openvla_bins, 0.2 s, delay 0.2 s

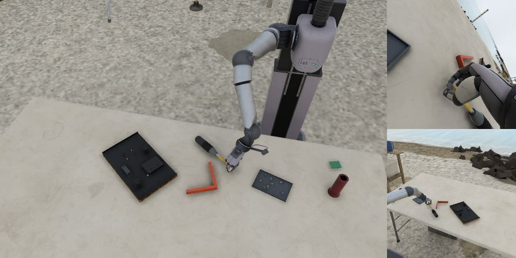R 172 175 1316, -2 61 79, -75 52 -42, 0, tips 15 34 90, 16 45 91, 5 37 57, -9 34 51. Base. Camera 1125, -1 -65 -76

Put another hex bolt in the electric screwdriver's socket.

128 129 129 128 128 128 0 128 128 128 128 128 128 128 128 128 128 128 128 128 128 128
